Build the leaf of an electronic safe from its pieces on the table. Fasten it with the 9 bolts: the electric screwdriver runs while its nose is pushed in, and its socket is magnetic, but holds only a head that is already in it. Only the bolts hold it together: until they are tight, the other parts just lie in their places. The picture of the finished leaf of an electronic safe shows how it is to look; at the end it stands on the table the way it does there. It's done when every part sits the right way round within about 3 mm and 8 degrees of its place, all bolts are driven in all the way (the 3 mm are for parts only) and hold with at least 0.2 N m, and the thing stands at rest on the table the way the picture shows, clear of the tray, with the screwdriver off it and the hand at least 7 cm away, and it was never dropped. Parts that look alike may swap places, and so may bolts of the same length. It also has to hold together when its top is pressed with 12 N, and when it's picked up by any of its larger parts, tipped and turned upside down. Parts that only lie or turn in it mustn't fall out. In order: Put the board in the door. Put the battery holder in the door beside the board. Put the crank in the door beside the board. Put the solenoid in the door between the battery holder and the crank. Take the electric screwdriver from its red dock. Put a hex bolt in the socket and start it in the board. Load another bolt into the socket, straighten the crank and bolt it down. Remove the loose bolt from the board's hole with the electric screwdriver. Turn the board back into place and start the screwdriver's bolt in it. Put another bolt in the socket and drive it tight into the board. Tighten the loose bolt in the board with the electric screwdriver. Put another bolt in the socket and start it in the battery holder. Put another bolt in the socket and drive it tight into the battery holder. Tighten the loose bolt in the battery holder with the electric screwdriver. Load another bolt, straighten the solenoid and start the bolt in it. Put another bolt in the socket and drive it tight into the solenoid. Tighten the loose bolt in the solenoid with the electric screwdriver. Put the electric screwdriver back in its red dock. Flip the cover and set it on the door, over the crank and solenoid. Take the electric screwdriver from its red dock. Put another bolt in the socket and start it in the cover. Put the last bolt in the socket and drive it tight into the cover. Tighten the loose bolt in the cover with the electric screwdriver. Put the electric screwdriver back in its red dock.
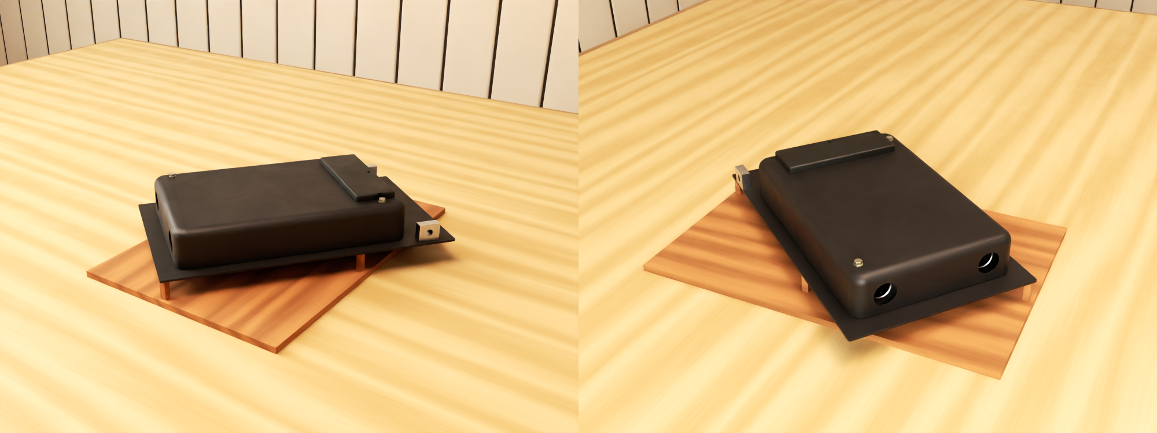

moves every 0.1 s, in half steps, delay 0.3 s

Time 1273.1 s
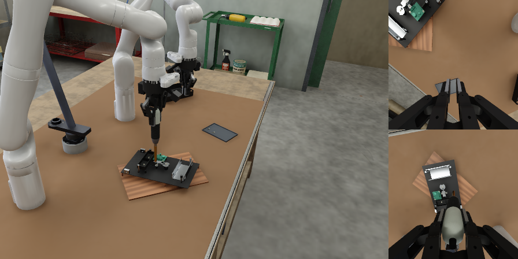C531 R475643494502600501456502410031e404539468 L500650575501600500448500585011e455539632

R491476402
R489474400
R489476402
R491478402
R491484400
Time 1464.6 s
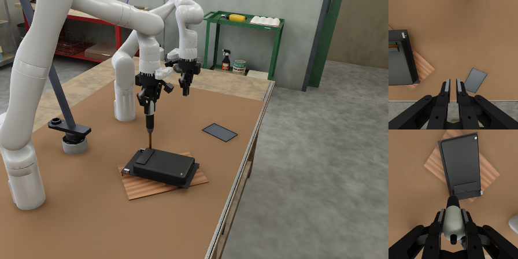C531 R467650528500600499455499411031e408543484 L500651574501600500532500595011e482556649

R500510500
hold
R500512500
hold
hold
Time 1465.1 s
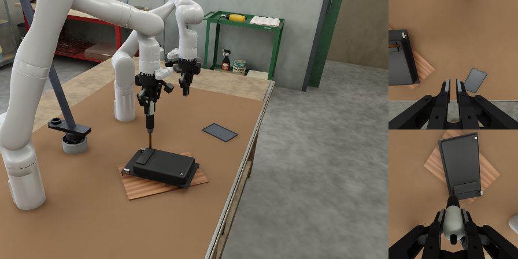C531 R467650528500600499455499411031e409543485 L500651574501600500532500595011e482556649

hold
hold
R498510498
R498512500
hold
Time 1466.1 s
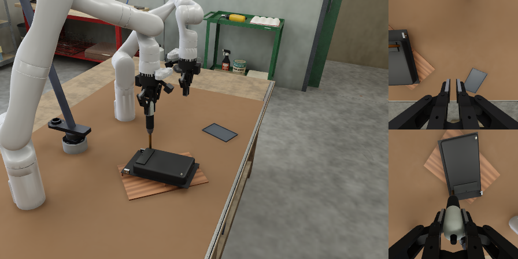C531 R467651528500600499455499410031e408543485 L500651574501600500532500595011e482556649

hold
hold
R500508500
R500504500
R500500500
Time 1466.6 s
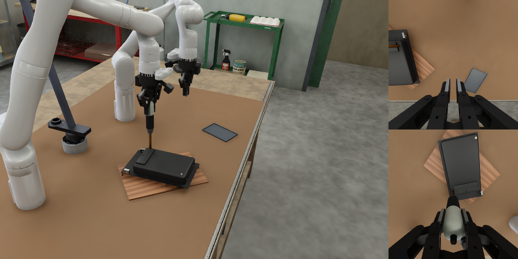C531 R467651528500600499455499411031e408543485 L500651574501600500532500595011e482556649

R498498500
R498496500
hold
R500500500
hold
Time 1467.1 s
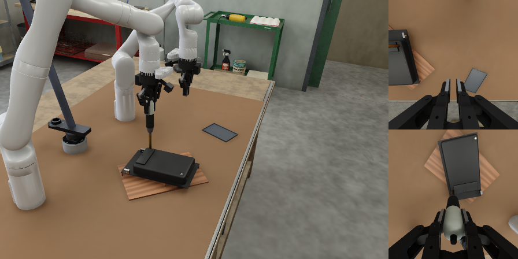C531 R467650528500600499455499411031e408543484 L500651574501600500532500595011e482556649

hold
hold
hold
hold
hold
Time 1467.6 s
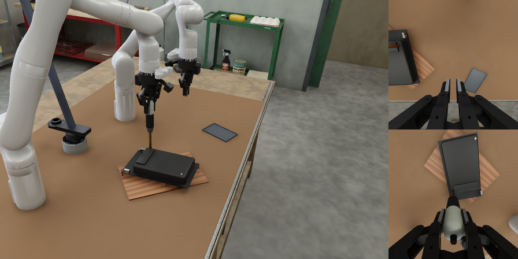C531 R467650528500600499455499411031e408543484 L500651574501600500532500595011e482556649

hold
hold
hold
hold
hold
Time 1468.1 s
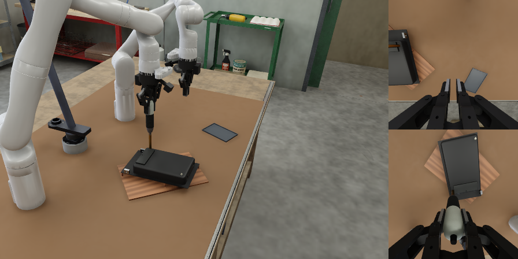C531 R467650528500600499455499411031e408543484 L500651574501600500532500595011e482556649

hold
hold
hold
hold
hold
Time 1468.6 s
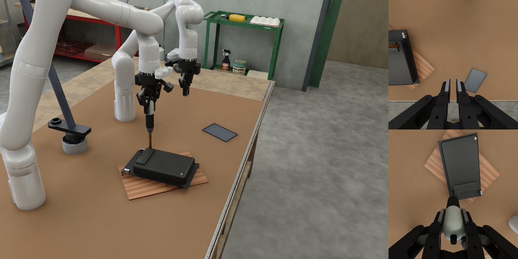C531 R467650528500600499455499411031e408543484 L500651574501600500532500595011e482556649

hold
hold
hold
hold
hold
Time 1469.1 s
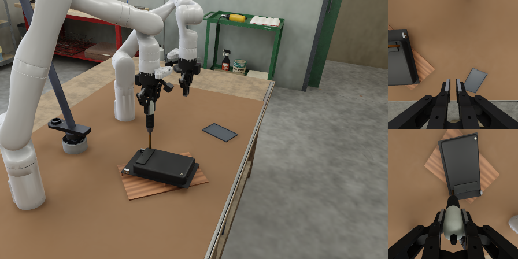C531 R467650528500600499455499411031e408543484 L500651574501600500532500595011e482556649

hold
R500498500
R500494500
R503490496
R510482489
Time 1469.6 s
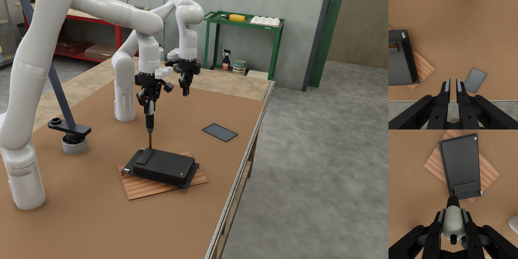C531 R467650528500600499455499411031e408543484 L500651574501600500532500595011e482556649

R519478478
R529482465
R538490455
R548494444
R550496440
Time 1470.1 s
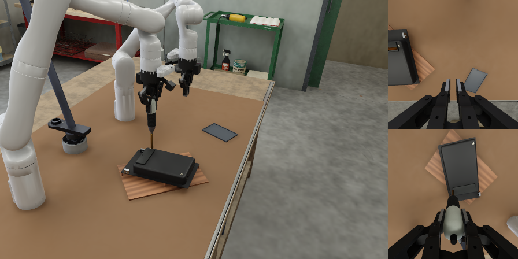C531 R469647525500600500456500410031e408542483 L500651574501600500532500595011e482556649

R551498438
R553500438
R553498438500500500500
R550498440
R551498438
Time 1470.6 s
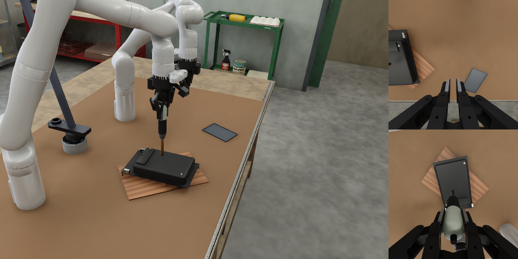C531 R482646510500600499455499410031e413544479 L500651574501600500532500595011e481556649

R550500440
R546500446
R538500455
R527500465
R517502478
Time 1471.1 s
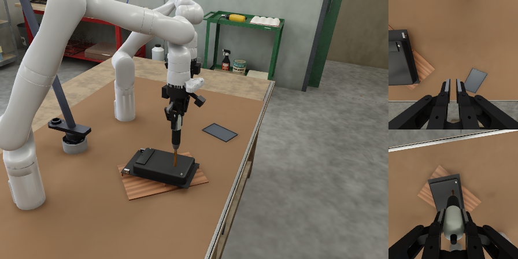C531 R495646495500600500456499410031e421547475 L500651574501600500532500595011e481556649

R507502493
hold
R500500500
hold
hold
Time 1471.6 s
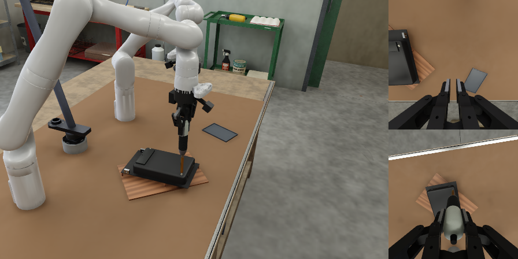C531 R500647488500600500456499410031e426549472 L500651574501600500532500595011e481556649

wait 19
R500500500
R500502502
R500504502
R500504502
R500504500
R500502500
R500502500
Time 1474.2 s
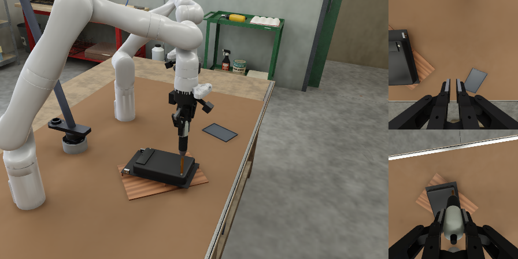C531 R500648489500600499455499410031e426549473 L500651574501600500532500595011e482556649

R500502500
R500504500
hold
R500498500
hold
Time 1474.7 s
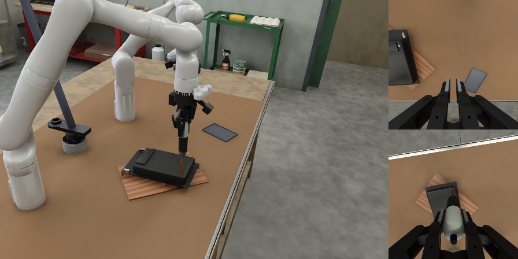C531 R500649489500600499456499410031e426549473 L500651574501600500532500595011e481556649

hold
hold
hold
hold
hold
